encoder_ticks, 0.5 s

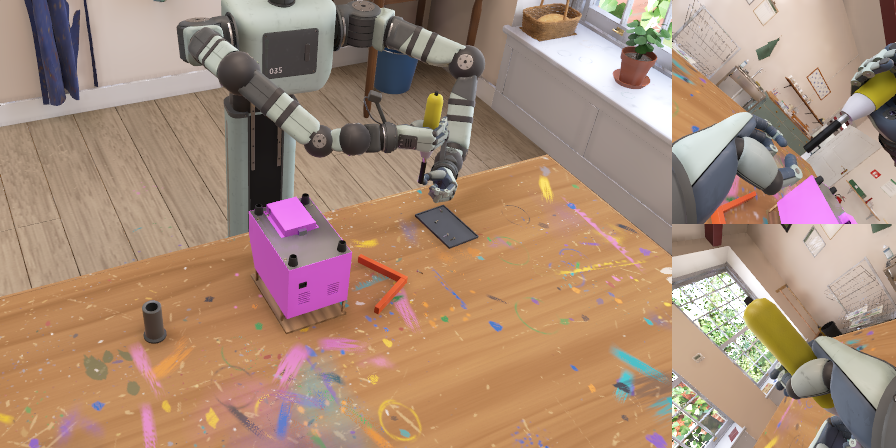R joints 106 1 44 63 -43 -7 35, 567 199 388, -40 92 4, 92 40 1, 0, tips 12 46 97, 18 39 104, 4 34 101, -10 35 100. L joints 88 47 34 88 -68 4 7, 582 174 231, 24 -95 21, -97 -24 0, 6, tips 15 -26 91, 15 -53 92, 6 -37 62, -8 -34 56. Torso joints 720. Base. Camera 1753 -579 1218, -71 32 -63, 37 93 7
3252,2055,2553,2761,1558,1972,2451,0,12,46,97,18,39,104,4,34,101,-10,35,100,3045,2581,2432,3051,1278,2090,2125,6,15,-26,91,15,-53,92,6,-37,62,-8,-34,56,720,0,0,2048

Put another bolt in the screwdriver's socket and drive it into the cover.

3273,2060,2554,2777,1566,1977,2455,0,17,64,86,16,22,94,5,32,100,-9,33,99,3096,2610,2388,3109,1321,2105,2074,0,15,-32,88,15,-47,89,6,-37,60,-8,-34,53,720,0,0,2048
